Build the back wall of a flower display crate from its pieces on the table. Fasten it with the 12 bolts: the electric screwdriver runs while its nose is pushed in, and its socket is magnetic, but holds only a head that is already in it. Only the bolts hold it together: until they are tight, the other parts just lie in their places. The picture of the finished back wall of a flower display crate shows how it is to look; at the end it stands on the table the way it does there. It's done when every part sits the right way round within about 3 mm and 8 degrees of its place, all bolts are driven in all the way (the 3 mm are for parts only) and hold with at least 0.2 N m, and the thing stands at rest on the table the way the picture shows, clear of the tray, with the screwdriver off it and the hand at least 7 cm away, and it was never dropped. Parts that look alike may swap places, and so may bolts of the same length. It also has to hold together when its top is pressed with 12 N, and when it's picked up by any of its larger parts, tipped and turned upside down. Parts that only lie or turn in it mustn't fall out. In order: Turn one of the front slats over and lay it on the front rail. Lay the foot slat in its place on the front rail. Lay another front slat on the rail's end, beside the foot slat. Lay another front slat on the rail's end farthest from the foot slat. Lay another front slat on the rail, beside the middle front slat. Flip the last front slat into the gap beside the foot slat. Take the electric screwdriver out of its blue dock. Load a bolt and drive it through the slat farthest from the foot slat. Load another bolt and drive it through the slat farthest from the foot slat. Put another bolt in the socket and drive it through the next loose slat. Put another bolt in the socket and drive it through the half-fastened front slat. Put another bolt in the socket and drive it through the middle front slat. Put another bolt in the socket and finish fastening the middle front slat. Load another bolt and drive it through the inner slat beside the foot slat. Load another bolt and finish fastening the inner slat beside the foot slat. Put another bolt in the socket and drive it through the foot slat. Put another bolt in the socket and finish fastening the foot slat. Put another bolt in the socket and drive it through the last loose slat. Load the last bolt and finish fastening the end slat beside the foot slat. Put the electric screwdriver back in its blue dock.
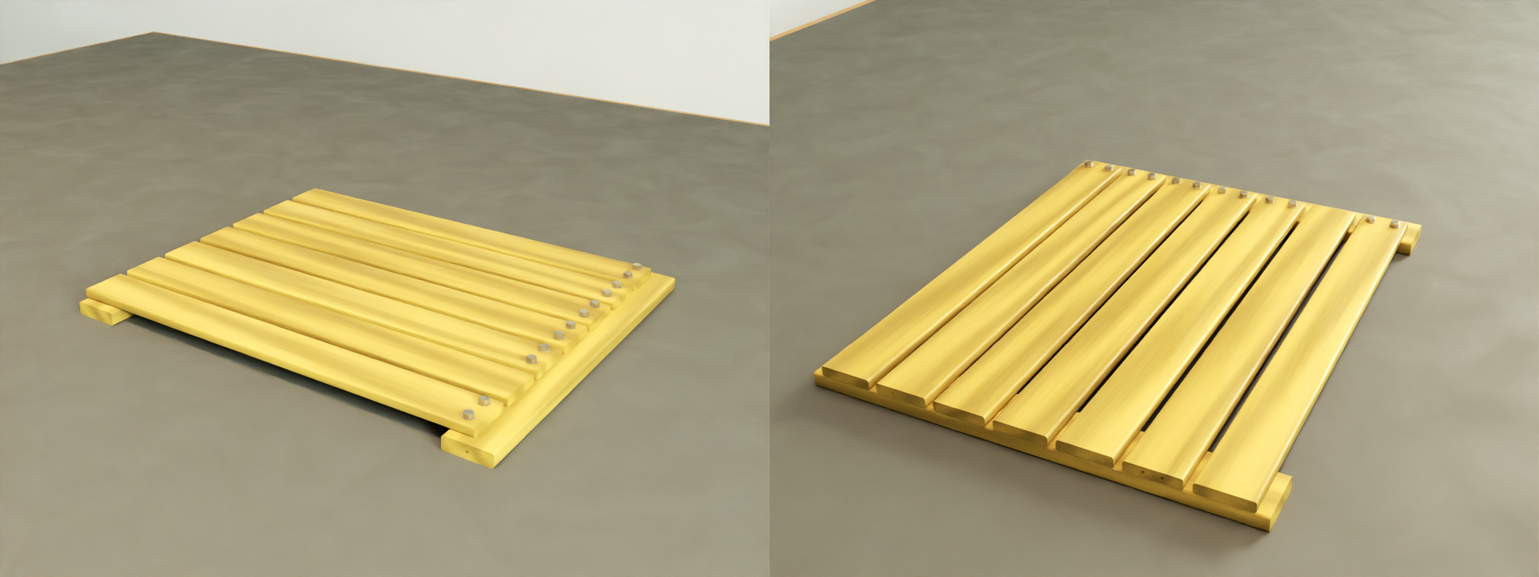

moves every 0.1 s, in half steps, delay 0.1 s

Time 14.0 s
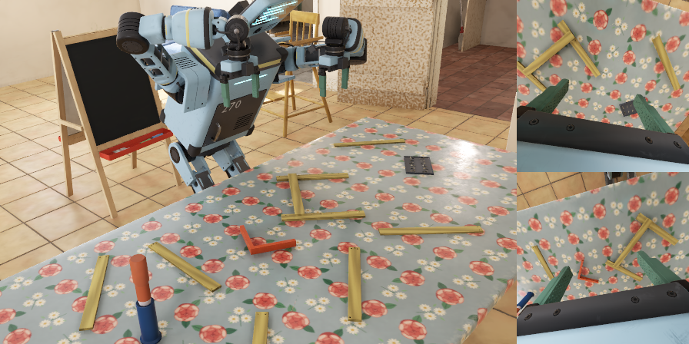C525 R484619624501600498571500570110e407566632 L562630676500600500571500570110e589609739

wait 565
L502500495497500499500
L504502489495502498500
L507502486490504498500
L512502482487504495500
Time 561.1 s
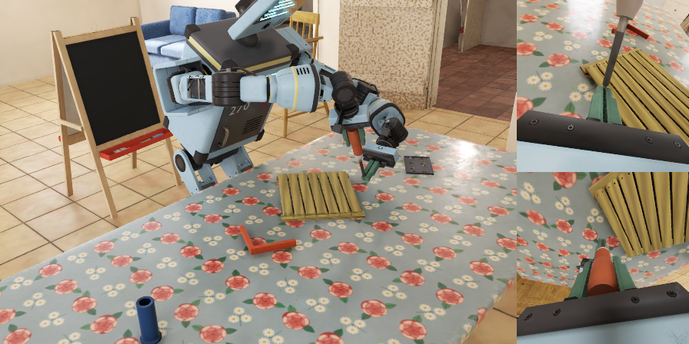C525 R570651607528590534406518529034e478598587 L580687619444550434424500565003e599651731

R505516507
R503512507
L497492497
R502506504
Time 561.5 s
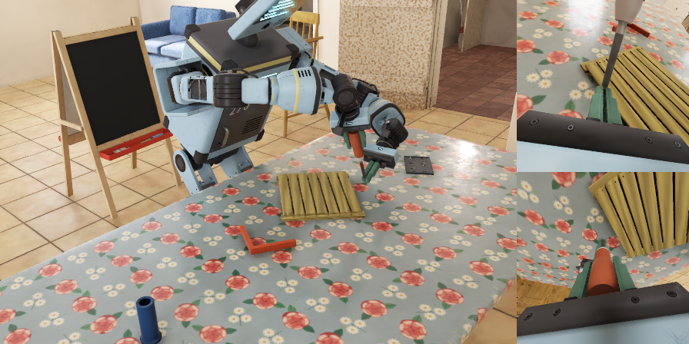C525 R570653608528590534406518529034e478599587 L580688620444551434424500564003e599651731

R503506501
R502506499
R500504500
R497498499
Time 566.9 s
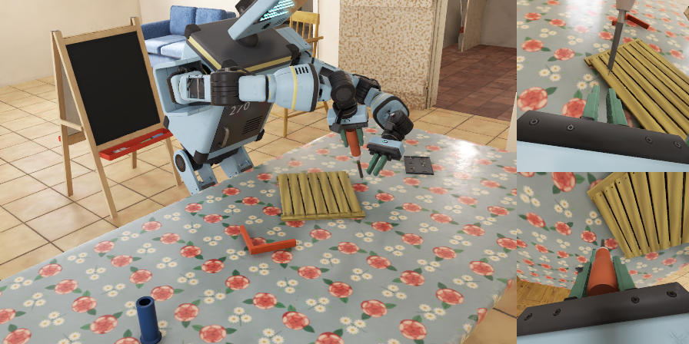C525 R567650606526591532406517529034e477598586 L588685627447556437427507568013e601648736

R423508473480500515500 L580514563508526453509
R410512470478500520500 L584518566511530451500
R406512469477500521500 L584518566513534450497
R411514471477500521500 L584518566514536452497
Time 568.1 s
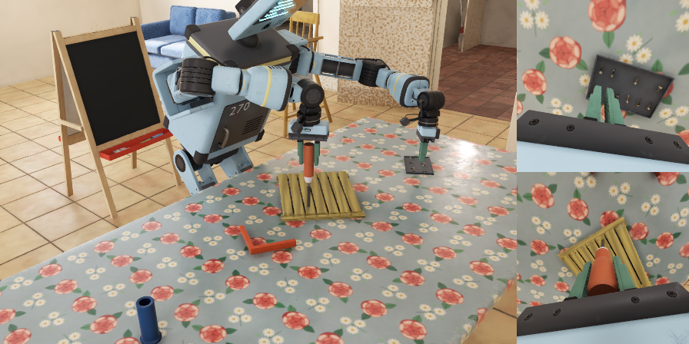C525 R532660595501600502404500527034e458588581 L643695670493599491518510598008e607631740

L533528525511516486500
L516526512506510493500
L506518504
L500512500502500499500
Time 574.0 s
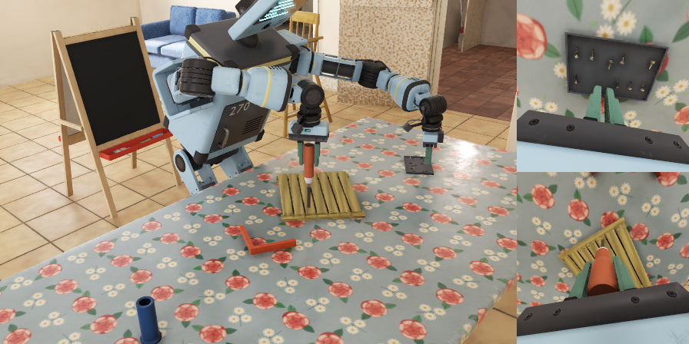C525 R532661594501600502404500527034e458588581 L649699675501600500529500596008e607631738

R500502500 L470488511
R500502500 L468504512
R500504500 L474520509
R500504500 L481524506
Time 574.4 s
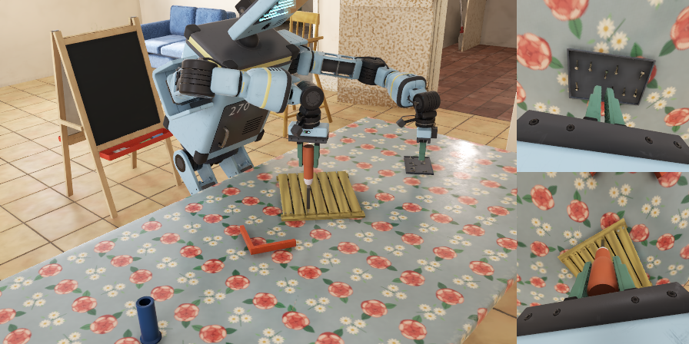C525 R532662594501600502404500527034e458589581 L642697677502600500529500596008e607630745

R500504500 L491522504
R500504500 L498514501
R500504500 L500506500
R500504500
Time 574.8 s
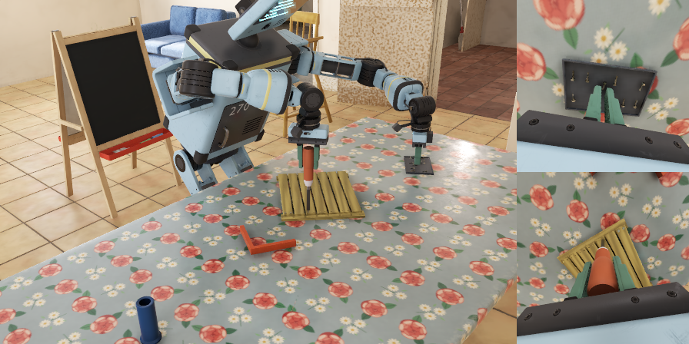C525 R532663593501600502404500527034e458589580 L640701677501600500529500596008e607632746

hold
hold
hold
hold
hold
hold
hold
R500500500
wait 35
L500500500500506500500
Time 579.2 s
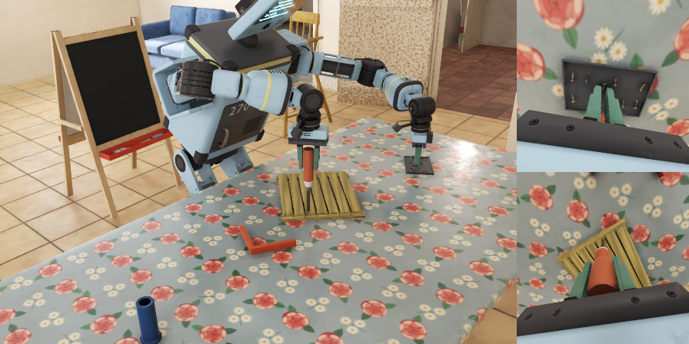C525 R532663593501600502404500527034e458590580 L640701677501600500529500596008e607632746

L500502500500514500500
L498504501500516500500
L498504501
L500506500
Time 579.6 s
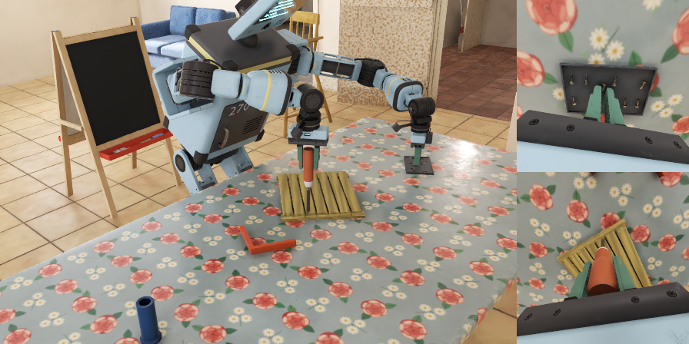C525 R532663593501600502404500527034e458590580 L640702678501600500538500593008e607632746

L502508499
L499508498
L499506498
L500504500
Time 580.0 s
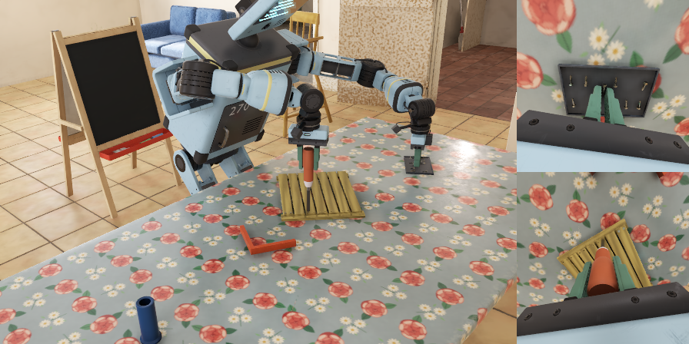C525 R532663593501600502404500527034e458590580 L640703677501600500537500593008e607633745

hold
L500500500500500500497
hold
hold
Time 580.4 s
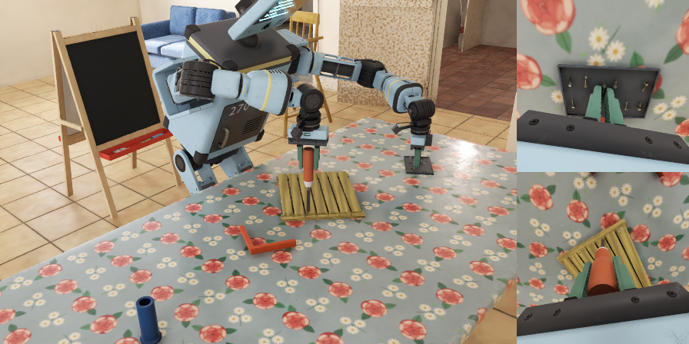C525 R532663593501600502404500527034e458590580 L640703677501600500538500593002e607633745

L500500500500500500505
hold
hold
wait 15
L500500500500500500497
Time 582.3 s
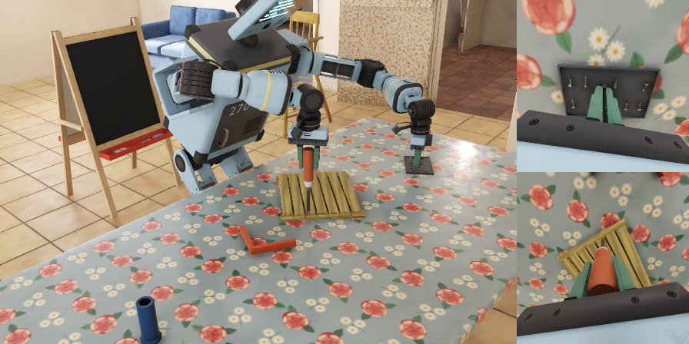C525 R532663593501600502404500527034e458590580 L640703677501600500538500593004e607633745

R500502500
R500506500
R500510500
R500512500
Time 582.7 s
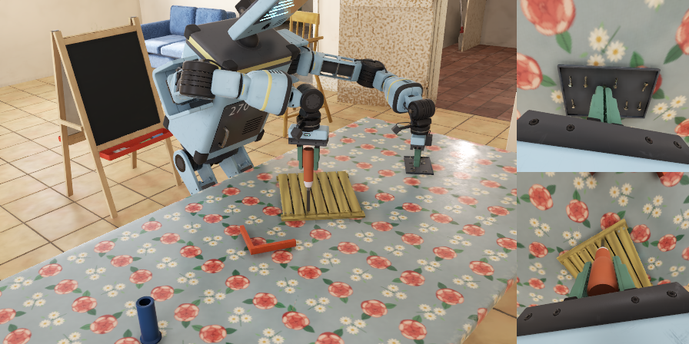C525 R532664594501600502404500527034e458590580 L640703677501600500538500593002e607633745

R500512500 L500500500500500500509
hold
L502496499
L502488499
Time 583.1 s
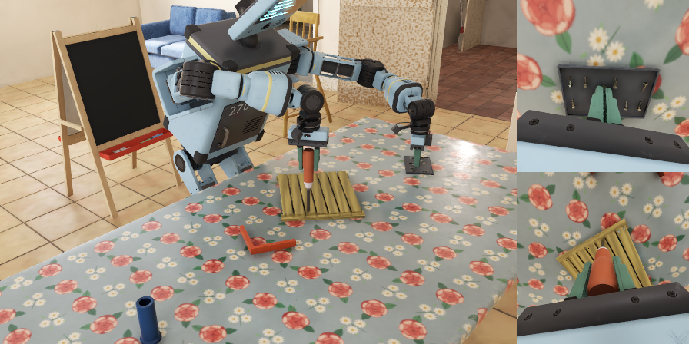C525 R532664594501600502404500527034e459590580 L640703677501600500538500593002e607633745

L497478497
L490472493499498503509
R499510498 L473472483497494508500
L453476473496488515500
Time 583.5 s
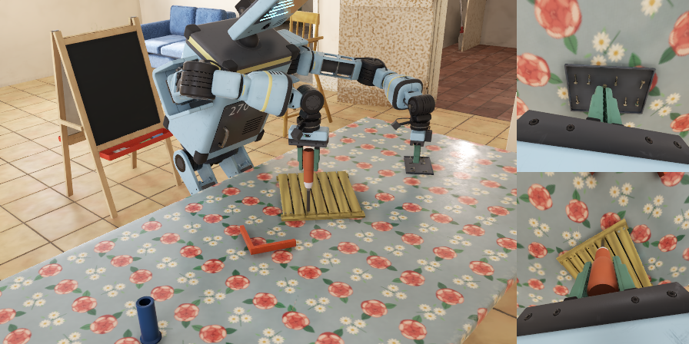C525 R532664594501600502404500527034e459590580 L637698676499600498535502594002e607631746

L432486460495482519500e501496487
R500510500 L417494449493478525500
L408498444495478528500
L406500445496476530500
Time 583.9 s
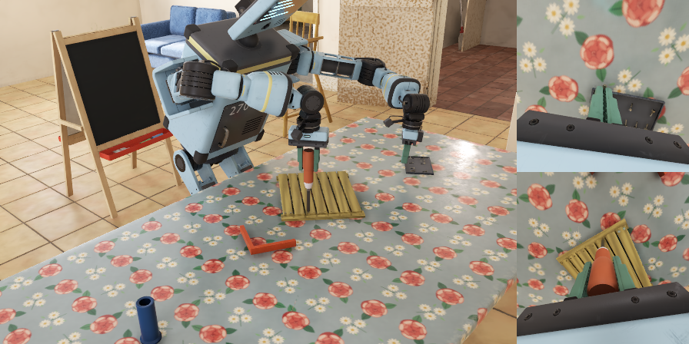C525 R532665594501600502404500527034e459590580 L620696666482598493520510597002e607632742

L404500446496476530500
L404498446496478530500
L405496443498478531500
R500510500 L408496444500478530500
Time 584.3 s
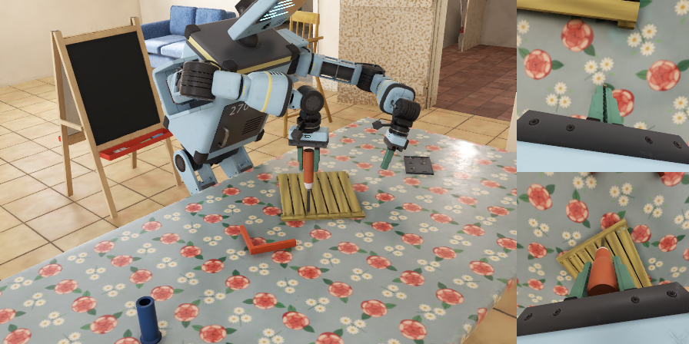C525 R532665594501600502404500527034e459590580 L599695654462592486499514599002e605637736

L406498445500478530500
L406498445501478532500e486522469
L406498445503480531500
R500510500 L407498447503482531500
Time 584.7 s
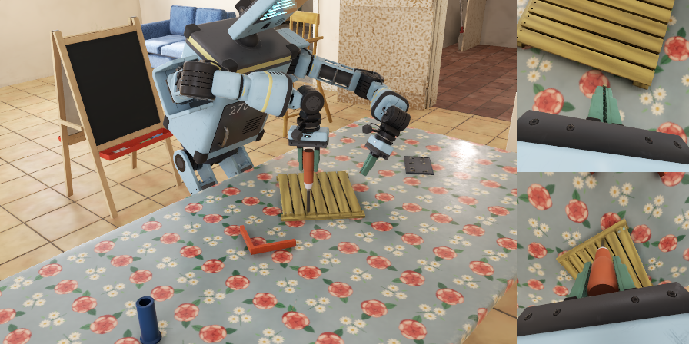C525 R532665594501600502404500527034e459590580 L578694642445581480480510598002e602642729

L412500449505482531500
L423500453504484529500
L440506463503488523500
L459514477502492514500
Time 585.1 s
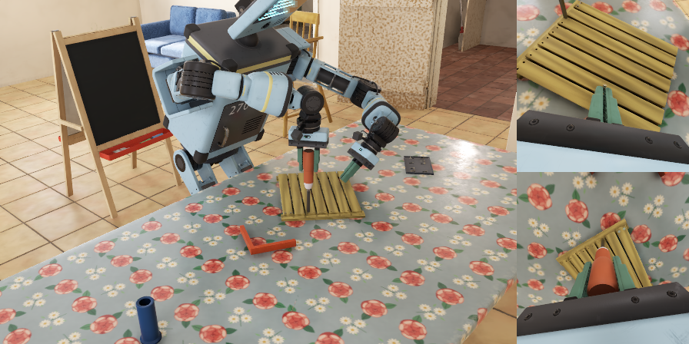C525 R532665594501600502404500527034e459590580 L561695633432569476468502595002e598649722

R500510500 L479518487501496506500
L494518496
L499516498
L500514500500500500500
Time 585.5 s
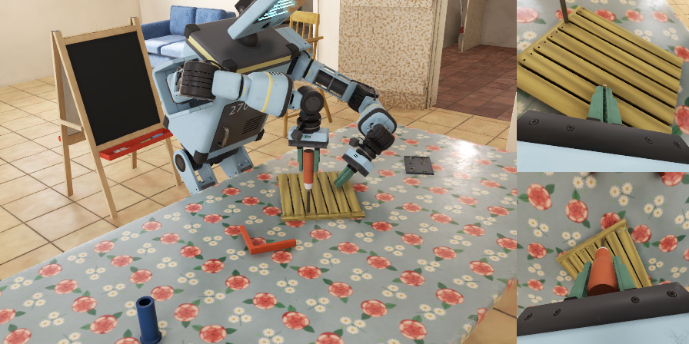C525 R532665594501600502404500527034e459590580 L558698631430567475466501594002e596651721

R498510501 L500508500
hold
R500510500
hold
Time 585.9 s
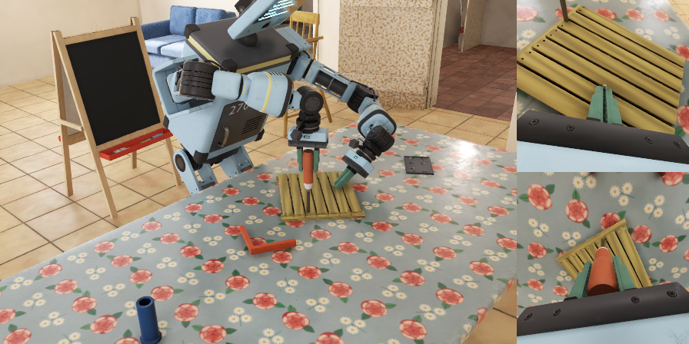C525 R532665594501600502404501527034e459590580 L558699631430566474466501594002e596652721

hold
hold
hold
R500510500
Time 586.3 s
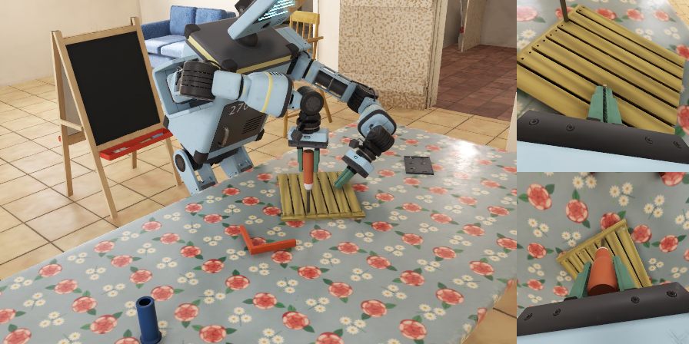C525 R532665594501600502404500527034e459590580 L558699631430566474466501594002e596652721

hold
hold
hold
hold
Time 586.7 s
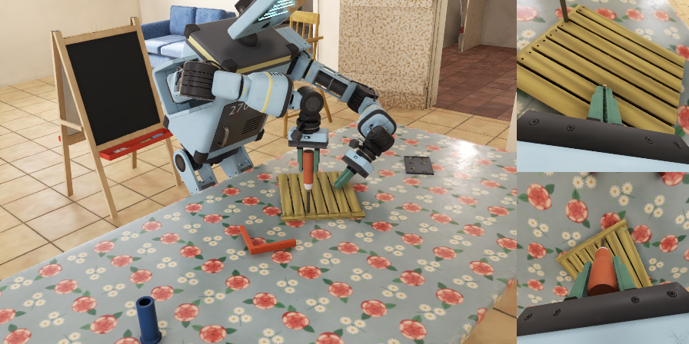C525 R532665594501600502404500527034e459590580 L558699631430566474466501594002e596652721

hold
hold
hold
hold
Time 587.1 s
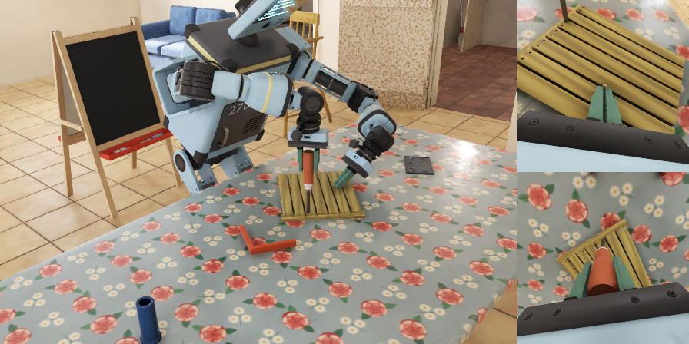C525 R532665594501600502403500526034e459590580 L558699631430566474466501594002e596652721

hold
hold
hold
hold
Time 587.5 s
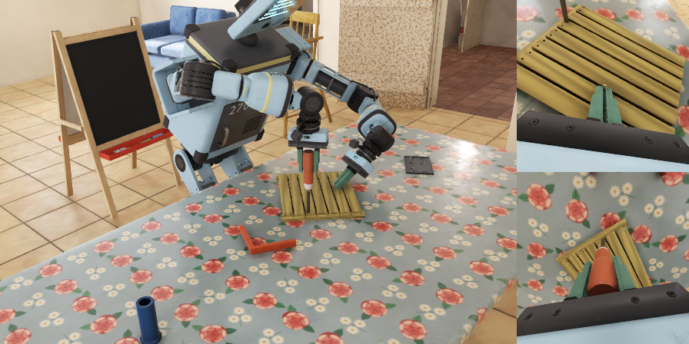C525 R532665594501600502404500527034e459590580 L558699631430566474466501594002e596652721

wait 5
R500500500
R500488500
R500480500
R500470500
R500468500
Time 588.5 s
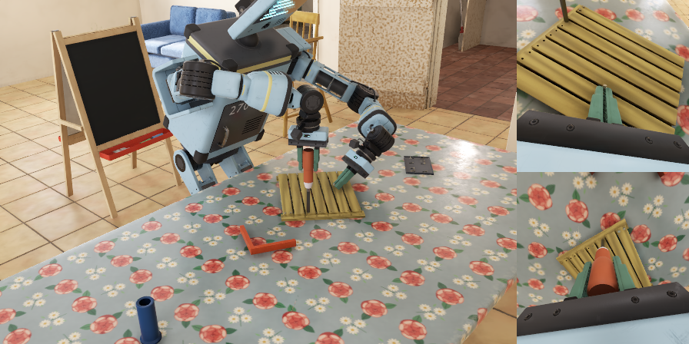C525 R532664594501600502404500526034e458590580 L558699631430566475466500594002e596652721

R502476499
R509472500502500499500 L502500499
R518464505505500496500 L504494498500498500500
R539464514509500492500 L513482494499492503500
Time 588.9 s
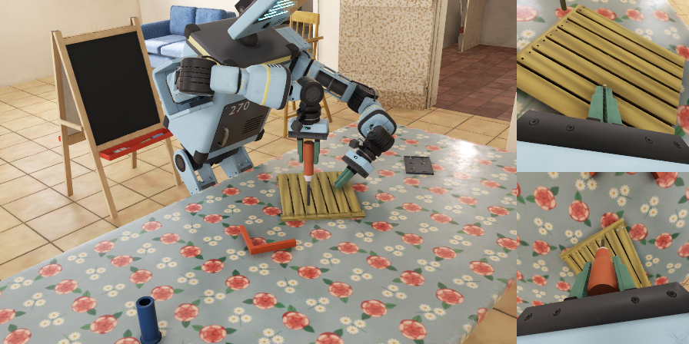C525 R533656594501600504404500527034e458587581 L558698631430567474466500594002e596651721

R558468523516500486500 L525472487495482504500
R576472530521500482500 L544468476492470508500
R588474531522500480500 L562470466490458513500
R591478534523500479500 L569472463489452516500
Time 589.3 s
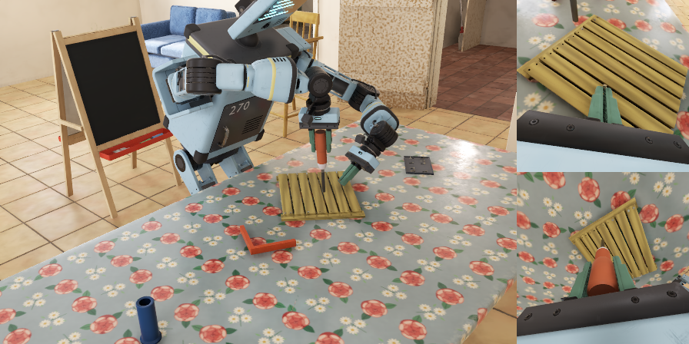C525 R547650599512598516404508527034e466590583 L566692627433562460450502587002e598651726

R591478532524500481500 L568474466488452516500e507504532
R576484528519500483500 L553480472489462516500
R558492523513500485500 L538486481493474510500
R537498514509500490500 L519492489495486504500
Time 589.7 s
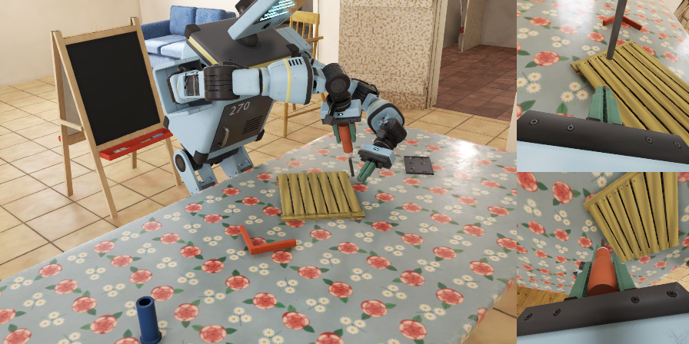C525 R565646605525592531406516529034e475595586 L578688620442551436426500567002e598652730

R518500507505500496500
R508502503 L500502500500500500500
R503500501502500499500
hold
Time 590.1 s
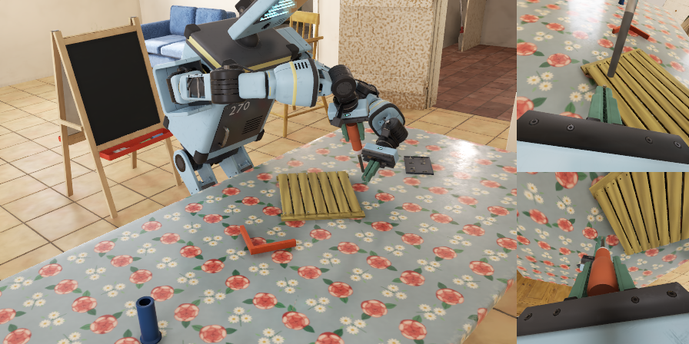C525 R569646607527590534406518529034e477596587 L580687619444550433423500564002e598652731

hold
hold
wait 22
R502506499
R503514497
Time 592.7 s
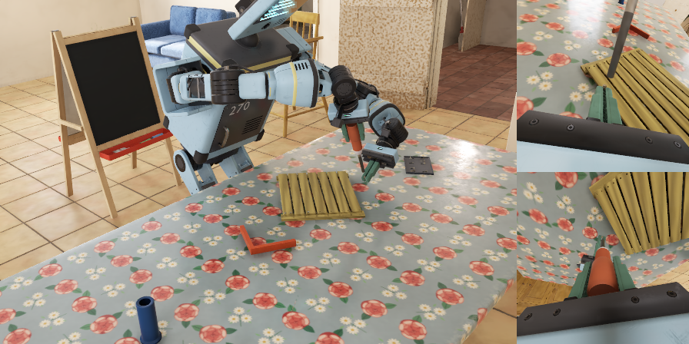C525 R569646607528590534406518529034e477597587 L580687619444550434424500564002e598652731

R504516498
R503512501
R501510502 L500498500
R501508502
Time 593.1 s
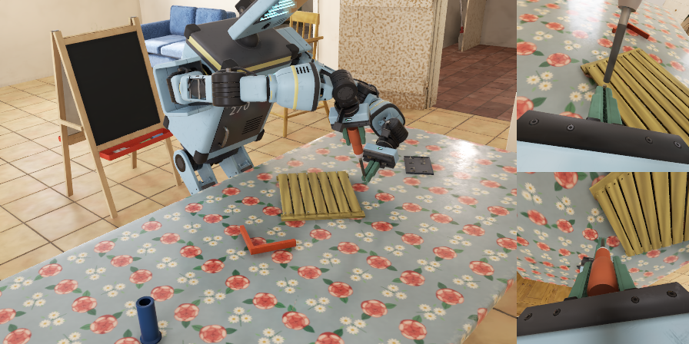C525 R570649607528590534406518529034e478598587 L580687619444550434424500564002e598652731

R502506504
R503506503
R504512505
R505516507
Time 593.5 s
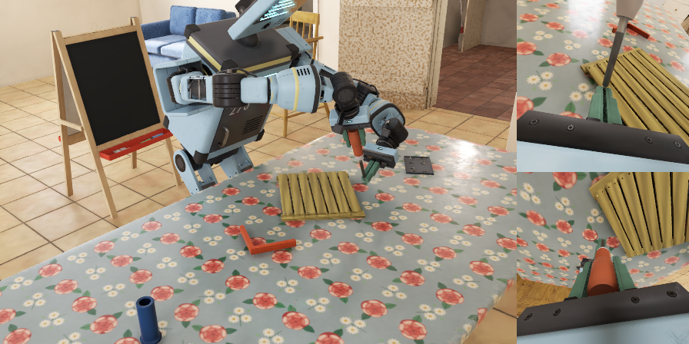C525 R570651607528590534406518529034e478599587 L580687619444550434424500564003e598652731

R502512505
R500508504
R502508504
hold
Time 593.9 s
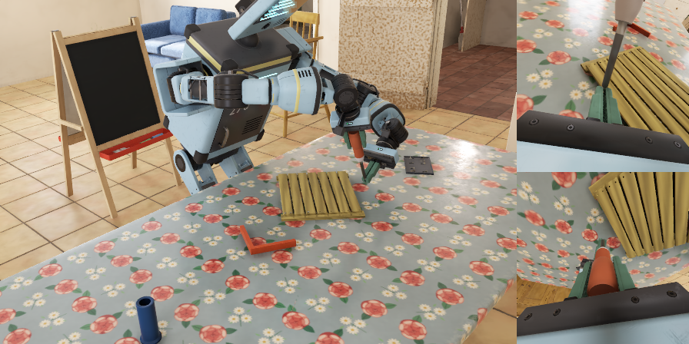C525 R571653608528590534406518529034e479600587 L580688620444551434424500564003e598652731

L497494499
R501506502
R497500499
R497494497
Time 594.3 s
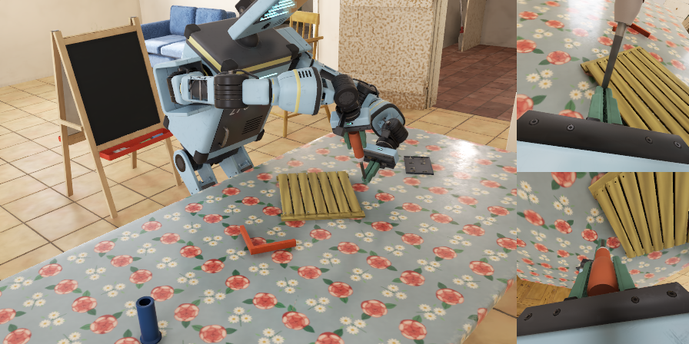C525 R571653608527590534406518529034e479600587 L580688620444551434423500564003e598652731

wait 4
R500500500
hold
hold
hold
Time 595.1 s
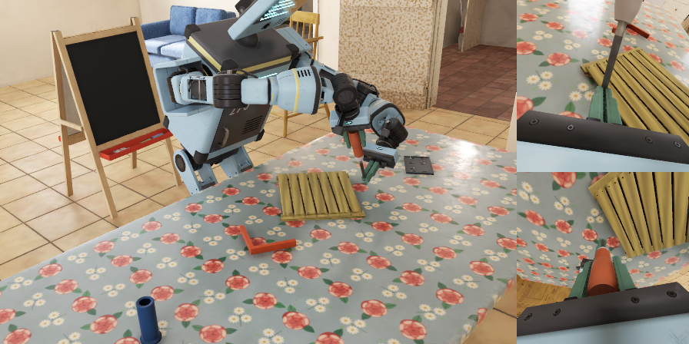C525 R570652607528590534406518529034e478600587 L580687619444550434424500564002e598652731

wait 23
L500498500500500500514
L500498500500500500511
hold
L500502500
L501502502
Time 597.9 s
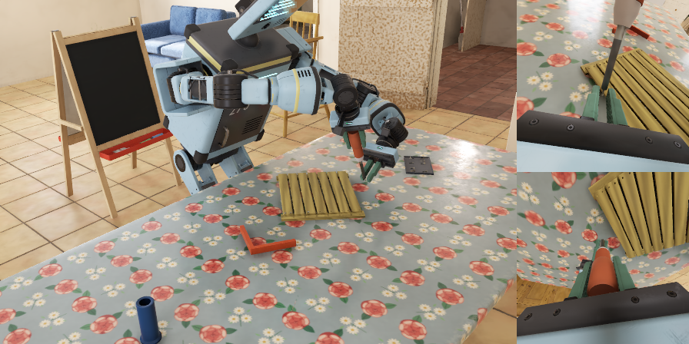C525 R570652607528590534406518529034e478600587 L580687619444550434424500564013e598652731

R500496500 L503498507
R497492499 L510492513
R497490497 L522490525508494503500
R491490495498500501500 L532490538520488506500
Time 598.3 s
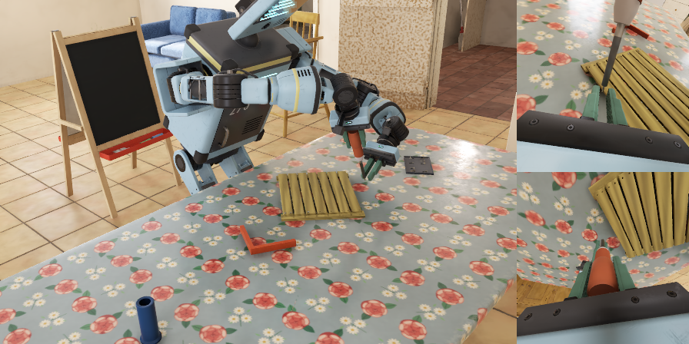C525 R570651607528590534406518529034e478599587 L582685622445551434422498563013e600651734

R478492490493500505500e486480498 L545496548535478511500
R460496483489500509500 L555504555548468516497e521452528
R439504476484500514500e465470489 L559510559557458516509
R418520473480500520500 L557524565565452517497e521460519
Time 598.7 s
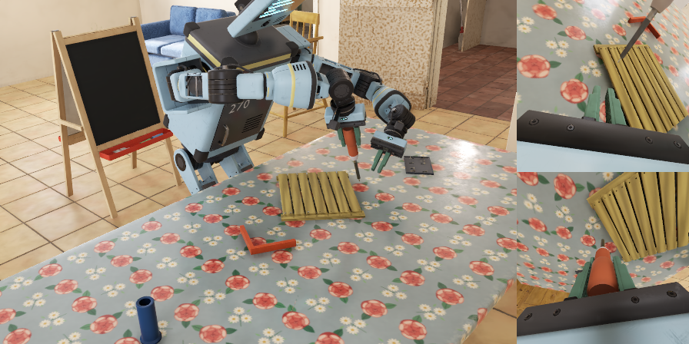C525 R561653604520594527405513528033e473596585 L593688634453567443412471538012e604641740

R415500470475500518500e455456492 L564504557560446513497
R406524471476500524500 L558528566563442514500
R424504472478500519500 L566506561556438508500
R436516478481500517500 L563516564554436504500
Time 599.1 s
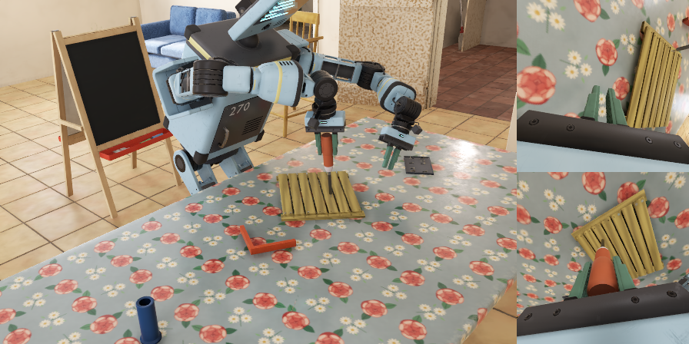C525 R543655598507599509404504526034e464588583 L607690647467586460411458482009e607632743

R458520484487500510500 L563516564552434499497
R476520491493500505500 L565514563549432496500
R489516496497500503500 L565514563545428493506e503470497
R497510499 L562514562541428489500
